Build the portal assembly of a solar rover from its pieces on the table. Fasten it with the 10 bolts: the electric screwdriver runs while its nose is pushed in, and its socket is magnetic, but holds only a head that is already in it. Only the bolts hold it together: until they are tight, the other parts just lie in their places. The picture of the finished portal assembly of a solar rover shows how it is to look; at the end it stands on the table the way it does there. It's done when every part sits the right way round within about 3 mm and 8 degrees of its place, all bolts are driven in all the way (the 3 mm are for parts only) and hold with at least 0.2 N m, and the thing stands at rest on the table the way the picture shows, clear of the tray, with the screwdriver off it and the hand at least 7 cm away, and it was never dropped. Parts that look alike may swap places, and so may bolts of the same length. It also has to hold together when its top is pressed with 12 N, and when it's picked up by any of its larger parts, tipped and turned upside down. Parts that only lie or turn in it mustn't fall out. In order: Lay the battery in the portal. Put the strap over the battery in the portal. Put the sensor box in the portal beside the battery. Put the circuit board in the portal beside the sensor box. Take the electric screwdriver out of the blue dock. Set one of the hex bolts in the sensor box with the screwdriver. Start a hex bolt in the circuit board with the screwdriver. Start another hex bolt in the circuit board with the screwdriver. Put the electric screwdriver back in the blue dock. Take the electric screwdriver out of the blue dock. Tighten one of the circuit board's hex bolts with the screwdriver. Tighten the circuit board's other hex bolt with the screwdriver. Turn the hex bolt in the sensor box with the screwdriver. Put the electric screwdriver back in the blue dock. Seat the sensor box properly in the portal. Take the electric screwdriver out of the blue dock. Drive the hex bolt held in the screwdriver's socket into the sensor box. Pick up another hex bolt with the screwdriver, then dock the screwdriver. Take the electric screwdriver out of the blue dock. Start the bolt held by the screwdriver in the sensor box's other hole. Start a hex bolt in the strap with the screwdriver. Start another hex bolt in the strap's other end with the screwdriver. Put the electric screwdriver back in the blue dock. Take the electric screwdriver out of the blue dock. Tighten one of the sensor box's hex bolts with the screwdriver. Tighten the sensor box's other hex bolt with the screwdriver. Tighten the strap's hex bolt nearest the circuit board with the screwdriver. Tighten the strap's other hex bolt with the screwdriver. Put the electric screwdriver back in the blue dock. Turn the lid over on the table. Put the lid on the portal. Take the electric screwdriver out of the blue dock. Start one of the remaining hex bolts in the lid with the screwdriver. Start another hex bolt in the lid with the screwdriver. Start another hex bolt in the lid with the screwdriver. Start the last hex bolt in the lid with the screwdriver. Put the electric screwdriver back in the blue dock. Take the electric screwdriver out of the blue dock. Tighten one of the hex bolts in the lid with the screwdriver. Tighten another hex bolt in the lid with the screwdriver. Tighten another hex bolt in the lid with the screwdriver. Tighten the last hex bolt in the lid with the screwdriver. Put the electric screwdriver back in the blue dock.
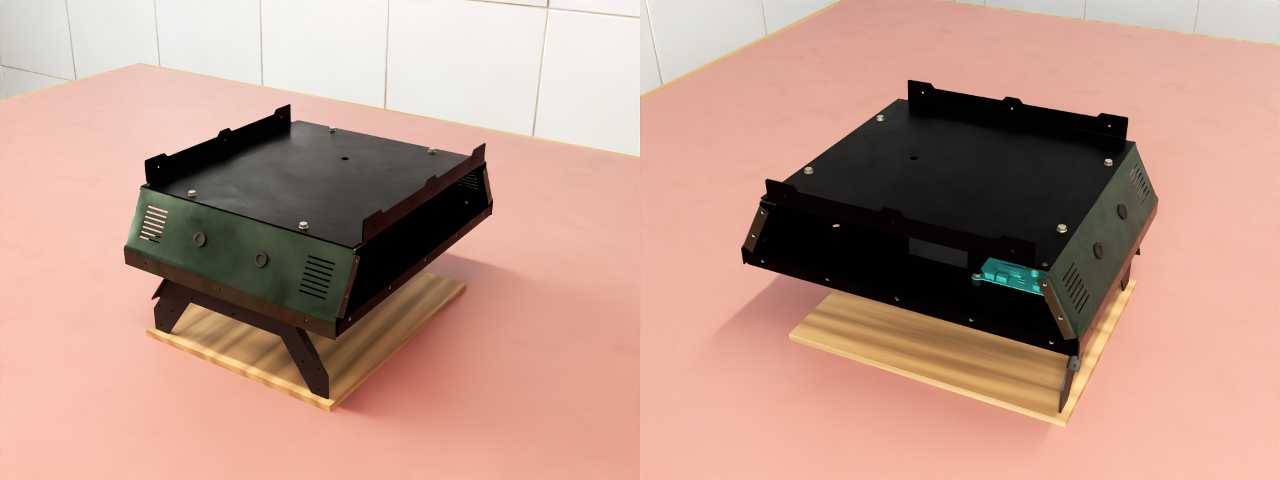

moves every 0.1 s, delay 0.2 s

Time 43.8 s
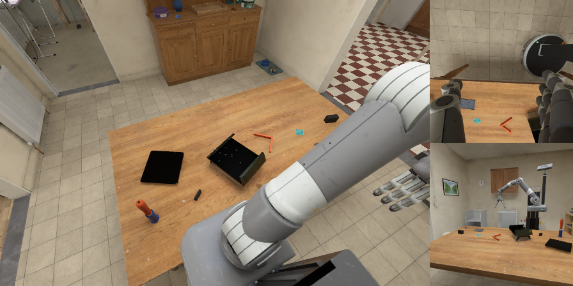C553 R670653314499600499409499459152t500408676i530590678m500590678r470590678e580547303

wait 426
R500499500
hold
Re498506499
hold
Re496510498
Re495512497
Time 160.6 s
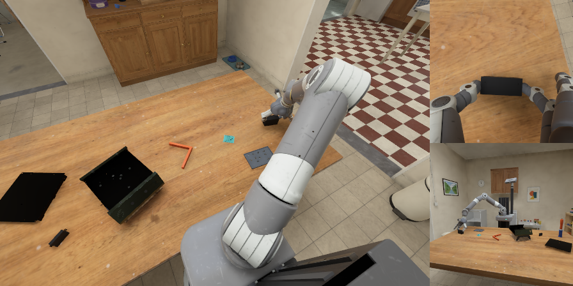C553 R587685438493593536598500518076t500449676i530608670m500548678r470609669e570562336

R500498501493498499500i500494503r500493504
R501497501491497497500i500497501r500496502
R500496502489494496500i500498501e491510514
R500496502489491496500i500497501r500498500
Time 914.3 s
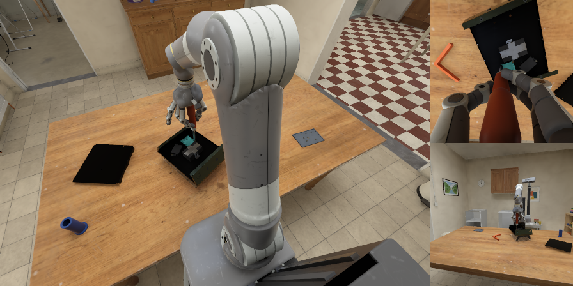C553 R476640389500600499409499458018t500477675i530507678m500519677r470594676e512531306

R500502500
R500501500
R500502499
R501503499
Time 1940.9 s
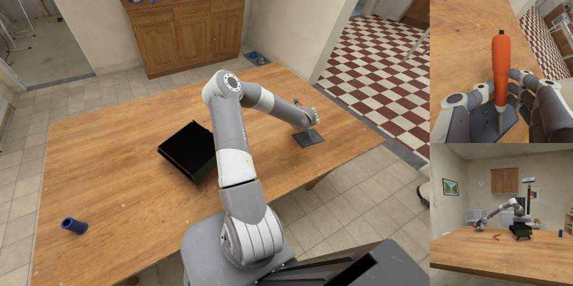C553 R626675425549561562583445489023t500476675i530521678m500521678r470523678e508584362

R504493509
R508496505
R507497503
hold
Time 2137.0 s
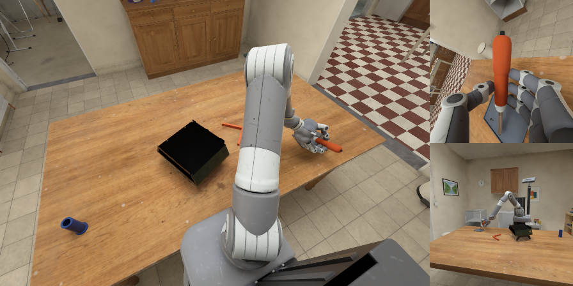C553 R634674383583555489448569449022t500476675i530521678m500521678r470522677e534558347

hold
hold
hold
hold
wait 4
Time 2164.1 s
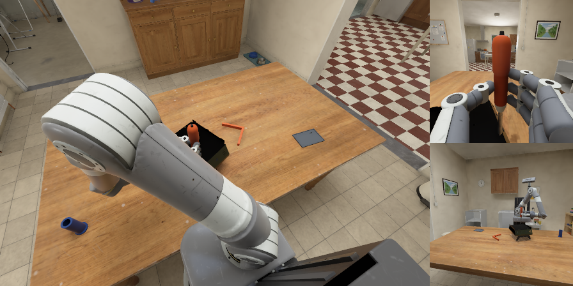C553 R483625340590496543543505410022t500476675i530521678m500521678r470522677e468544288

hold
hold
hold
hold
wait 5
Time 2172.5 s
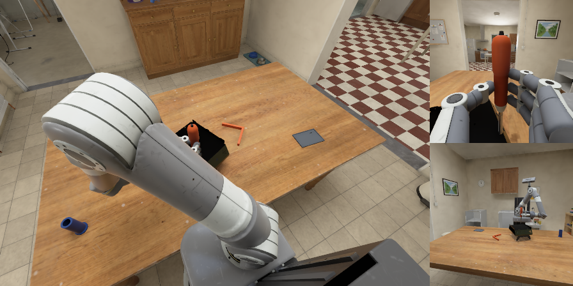C553 R483625340590497543543505410022t500476675i530520678m500521678r470523677e468544288

hold
hold
hold
hold
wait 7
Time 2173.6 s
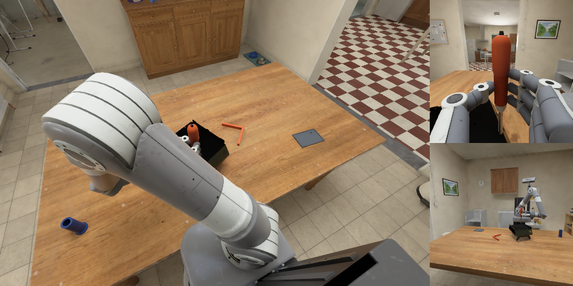C553 R483625340590497543543505410022t500476675i530520678m500521678r470523677e468544288

hold
hold
hold
hold
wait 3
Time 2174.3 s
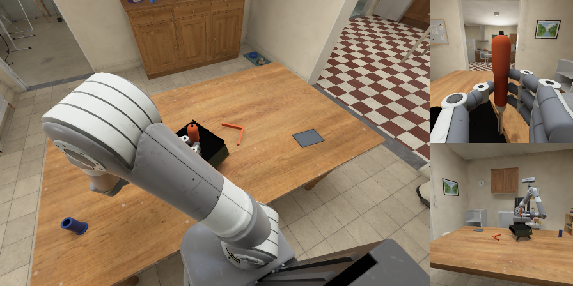C553 R483625340590497543543505410022t500476675i530520678m500521678r470523677e468544288

hold
R500499500
R500498500
hold
hold
R501499501
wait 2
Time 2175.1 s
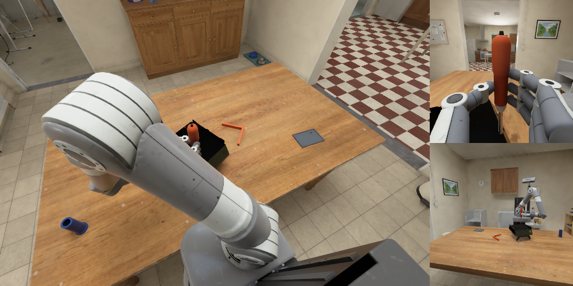C553 R483625340590497543543505410022t500476675i530520678m500521678r470523677e468544288

hold
Ri500488496
hold
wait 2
R501501500
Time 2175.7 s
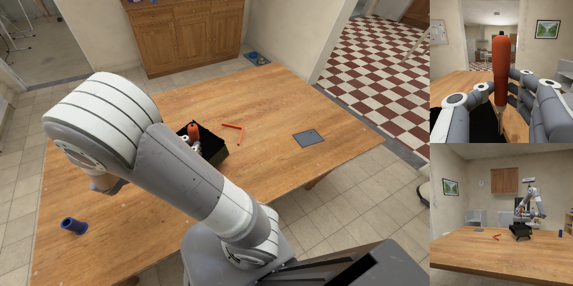C553 R483625341590497543543505410022t500476675i530521678m500521678r470523677e468543288

R502504501
R502505501
hold
hold
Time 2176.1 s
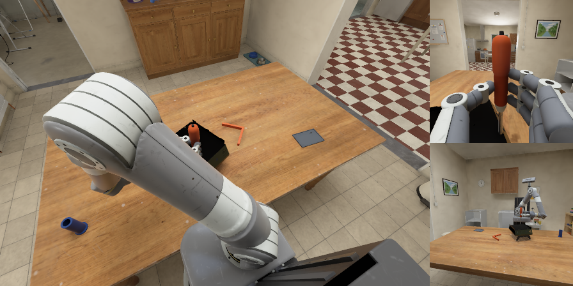C553 R484626341590497543543505410022t500476675i530521678m500521678r470523677e468544289

R500498499
hold
R500499500
hold
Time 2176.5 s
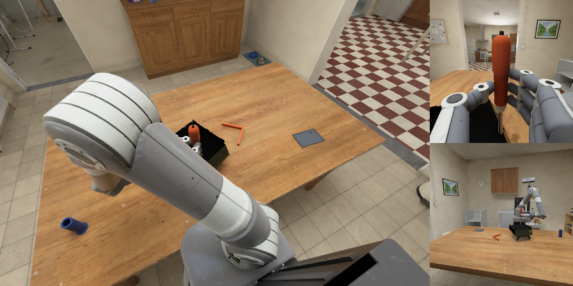C553 R484626341590497543543505410022t500476675i530521678m500521678r470523677e468544289

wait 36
R500501500
R500502500
R500503500
R499503500
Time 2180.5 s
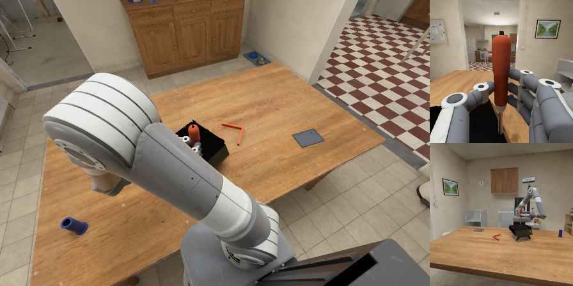C553 R484627341590497543543505410022t500476675i530521678m500521678r470523677e468544289

R500502500
R500502500
hold
hold
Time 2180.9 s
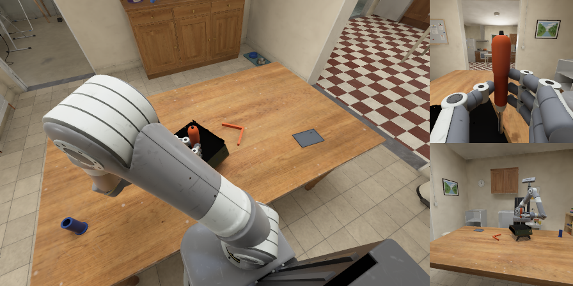C553 R483628341590496543543505410022t500476675i530521678m500521678r470523677e467545290

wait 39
R500501501
hold
hold
hold
hold
hold
hold
hold
hold
hold
hold
hold
hold
hold
hold
hold
hold
hold
hold
hold
hold
hold
hold
hold
hold
hold
hold
hold
hold
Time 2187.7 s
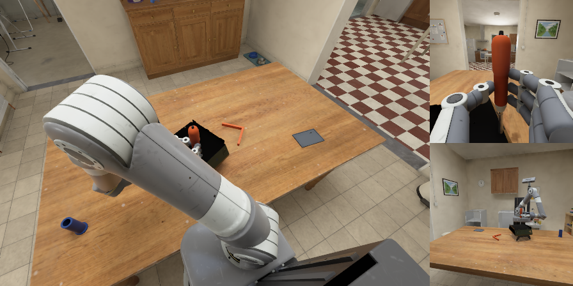C553 R483628341590496543543505410022t500476675i530521678m500521678r470523677e466545290

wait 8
R500502500
hold
R500502500
hold
hold
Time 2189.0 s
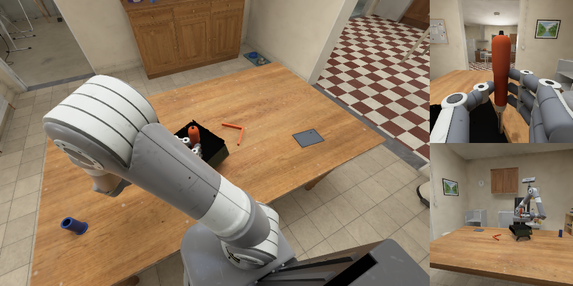C553 R483628341590496543543505410022t500476675i530521678m500521678r470523677e466545290

hold
hold
hold
hold
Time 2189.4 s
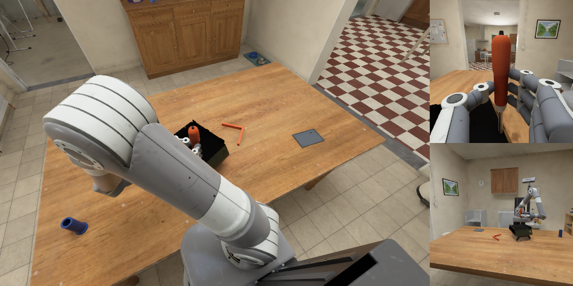C553 R483628341590496543543505410022t500476675i530521678m500521678r470523677e466545290

hold
hold
hold
hold
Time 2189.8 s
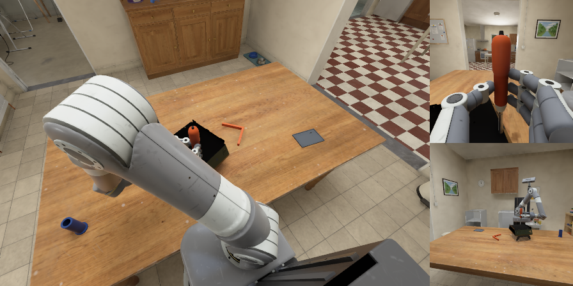C553 R483628341590496543543505410022t500476675i530521678m500521678r470523677e466545290

hold
hold
hold
hold
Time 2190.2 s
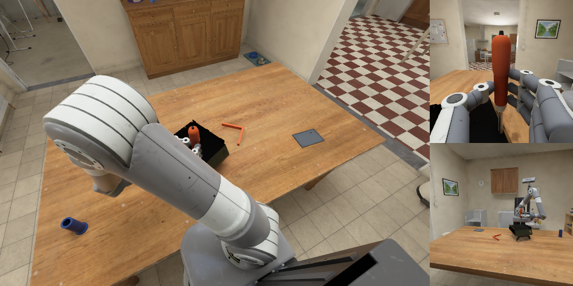C553 R483628341590496543543505410022t500476675i530521678m500521678r470523677e466545290

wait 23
R500500500
R500497499
R500493499
R501490500
R501488500
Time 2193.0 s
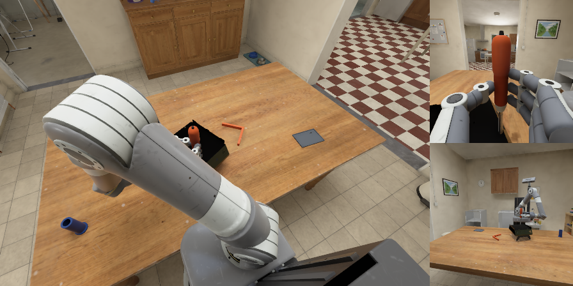C553 R483628341590496543543505410022t500476675i530521678m500521678r470523677e467545290

R501489500
R500491500
R500495500
Re501500504
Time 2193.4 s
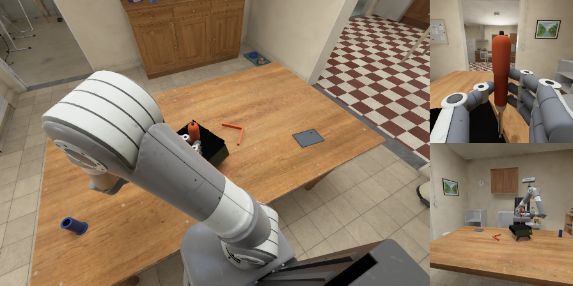C553 R484623341590497543543505410022t500476675i530521678m500521678r470523677e470542288

hold
hold
hold
hold
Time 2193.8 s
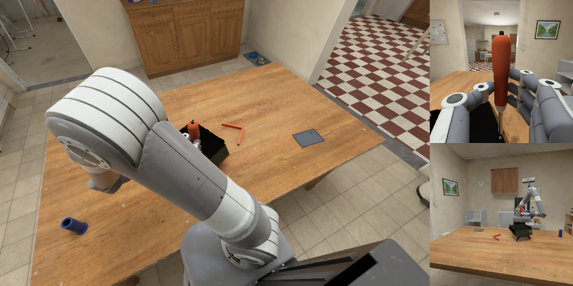C553 R484622341590497543543505410022t500476675i530521678m500521678r470523677e471542288

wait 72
R500497500
R500490501
R501486504502501501500
R502489509506502504500i500489496
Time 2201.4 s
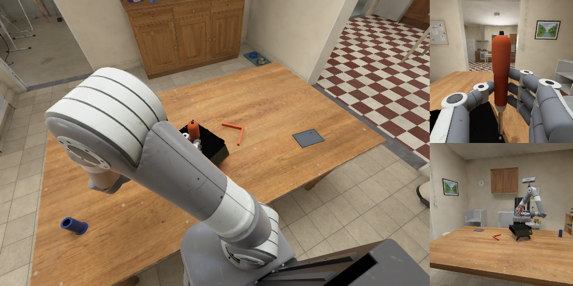C553 R484622341590496543543505410022t500476675i530521678m500521678r470523677e471542288

R502495514509503507500
R503499517512505508500
R504501519514505509500i500488496
R504503520514504510500
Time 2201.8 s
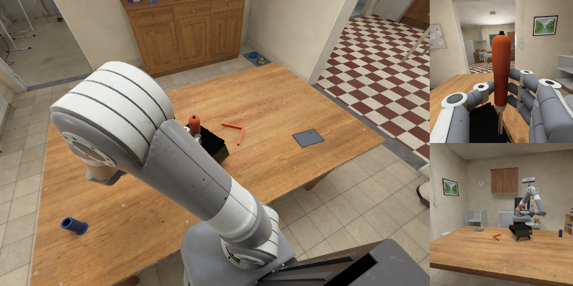C553 R484618344592499540540514409022t500476675i530521678m500521678r470523677e474540288

R505504519514505510500
R505504519514505510500
R505504520514504510500
R504503520514504510500
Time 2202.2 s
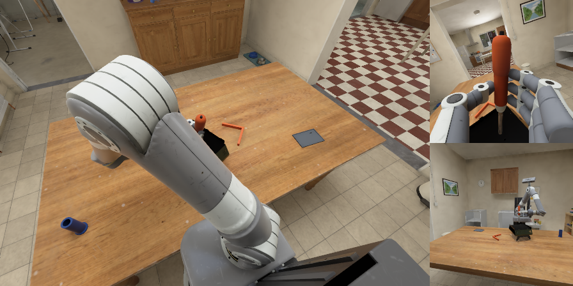C553 R486620353594505532528539412022t500476675i530521678m500521678r470523677e474541294

R504502520514505510500
R503503519514505510500
R504505519514505509500
R506506519514506508500
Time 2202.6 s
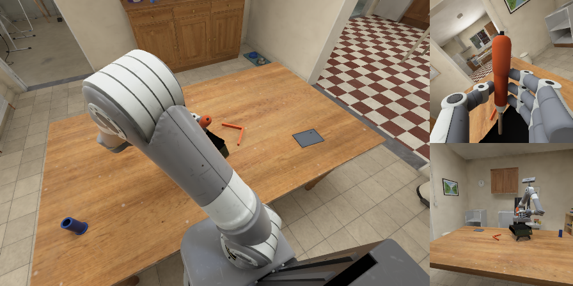C553 R488622363595514526512564424022t500476675i530521678m500521678r470523677e476542301

R509507519514507508500
R510507520514507508500
R511508519514507508500m500486495
R510508519514507508500e507504517
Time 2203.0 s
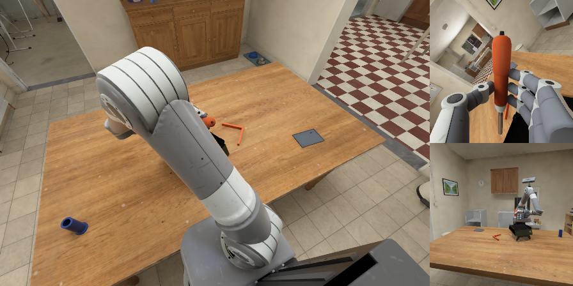C553 R490625370596520521498578437022t500476675i530521678m500521678r470523677e476544305

R510508518514508508500
R510508517514508508500
R510508518514507507500
R510508519514507507500
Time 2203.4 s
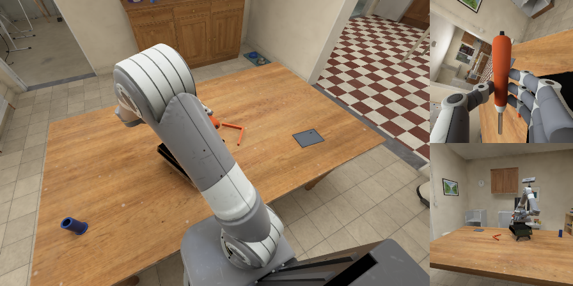C553 R495629379595527514481588457022t500476675i530521678m500521678r470523677e479545313

R510507520514508508500
R510506519514508508500
R510506517514508507500
R511507516514508506500
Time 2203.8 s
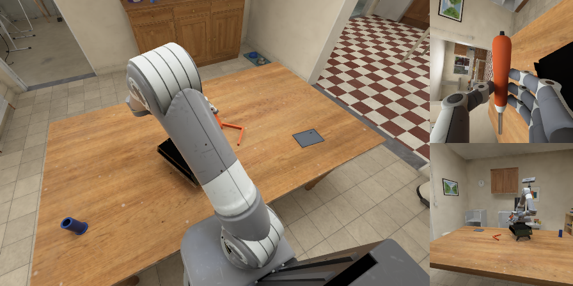C553 R499633388593535509467592481022t500476675i530521678m500521678r470523677e481547318

R513508516514509506500
R515509516513510506500
R516508517513510505500
R517507516513510505500
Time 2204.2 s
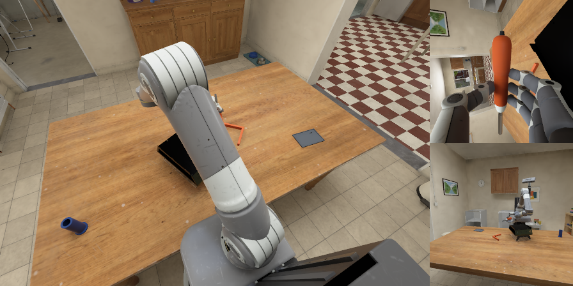C553 R504637395590543505457590506022t500476675i530521678m500521678r470523677e484549324

R516506516514510505500
R515507515514510505500
R514508515513510505500
R515508515513510505500
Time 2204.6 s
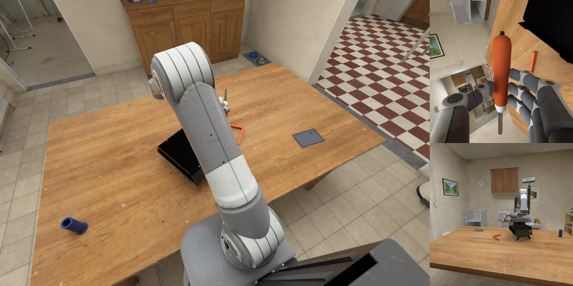C553 R511641403587549500454583532022t500476675i530521678m500521678r470523677e487551329

R515507515514510505500
R514507515514510505500
R514507515513511505500
R515507515513511505500
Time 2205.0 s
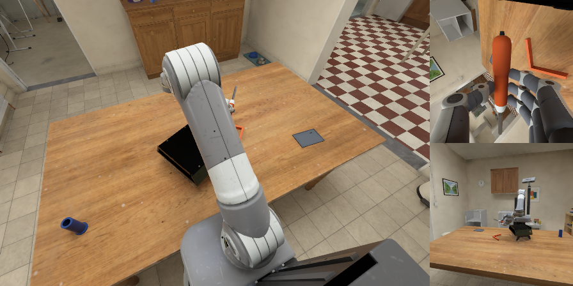C553 R518645410583555497455570556022t500476675i530521678m500521678r470523677e491553334

R517506516514510505500e515502509
R519506515513511504500
R521506514513512504500
R521505512512512504500
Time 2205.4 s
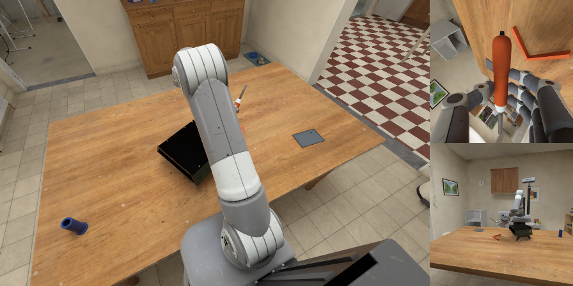C553 R525648417578562496462553576022t500476675i530521678m500521678r470523677e496555338

R521503511512512503500
R521503511512512503500
R520504511512512503500
R520505511513512503500
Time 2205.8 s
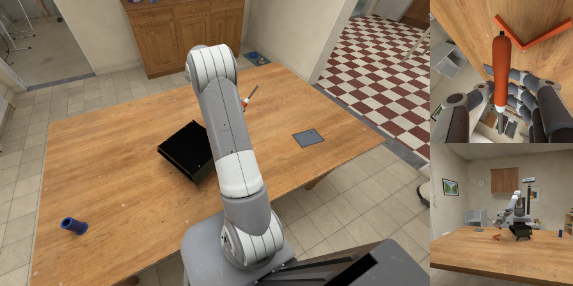C553 R534651423574567493477535591022t500476675i530521678m500521678r470523677e501557343

R517504510511511503500
R509502505506506502500
hold
hold
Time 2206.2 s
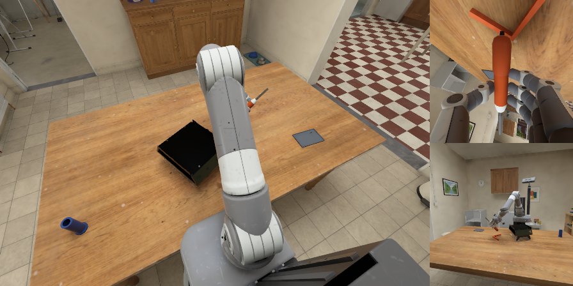C553 R543653427569572492493517598022t500476675i530521678m500521678r470523677e505559345

hold
hold
R507500503503504501500
R516503508509510502500
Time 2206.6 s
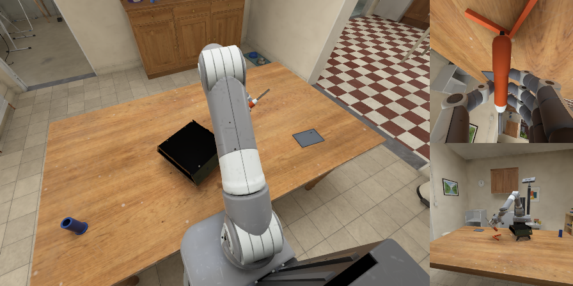C553 R543653428569572492494516599022t500476675i530521678m500521678r470523677e506559345

R521504510512513503500
R520503510512513503500
R519501510512512503500
R520503511512512503500
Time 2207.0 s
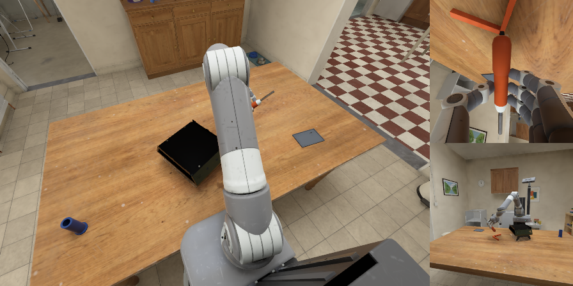C553 R549655430566575492507505600022t500476675i530521678m500521678r470523677e509560347

R522504510512513503500
R522503510512513503500
R523502508512513503500
R524502506512513503500e518501502
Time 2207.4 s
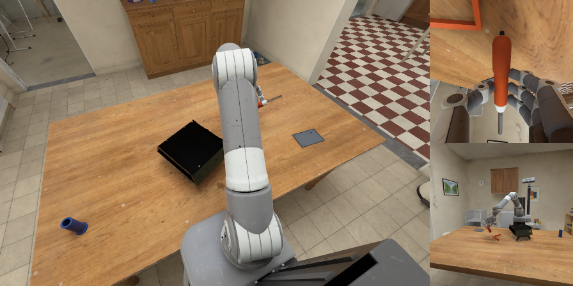C553 R558657435561579493527488596022t500476675i530521678m500521678r470523677e514562350

R525503505511514503500
R526502504511514502500
R526502505511514502500
R525502505511514502500
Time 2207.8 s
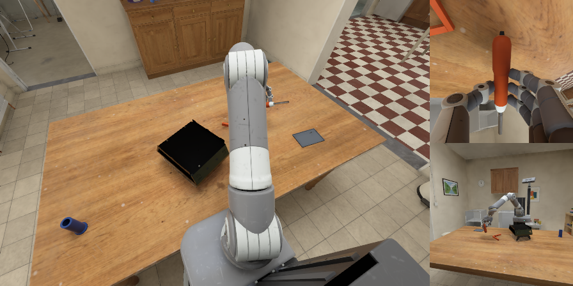C553 R569658438556583495547473584022t500476675i530521678m500521678r470523677e522563351

R526502505511514502500
R526501505511514502500
R526501505511514503500
R527501505511513503500
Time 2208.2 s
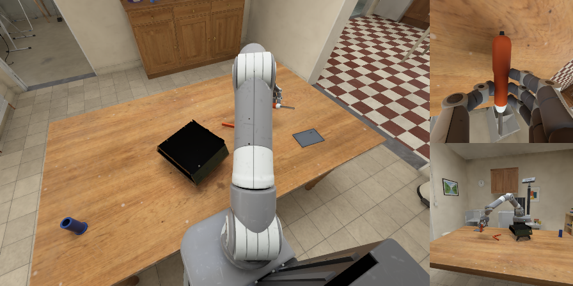C553 R581660441553585497565462566022t500476675i530521678m500521678r470523677e527565352

R526501505511513502500
R525501505511514502500
R525501506511514502500
R526502506510514502500
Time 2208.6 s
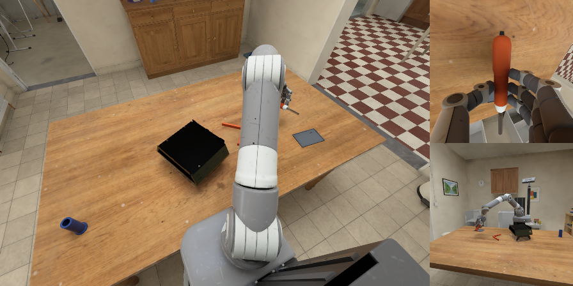C553 R593661443549587500579456543022t500476675i530521678m500521678r470523677e534567354

R527502505510514502500
R526502504511514502500
R527502500511514502500
R528502497511514502500
